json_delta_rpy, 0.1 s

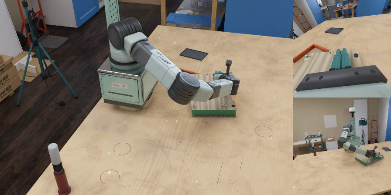R 375 256 825, -37 88 -31, 92 39 0, 6. Camera 557 -1236 1749, -30 76 -58, 94 34 -5

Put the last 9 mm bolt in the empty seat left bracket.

{"arm": {"grip": 0.00}}
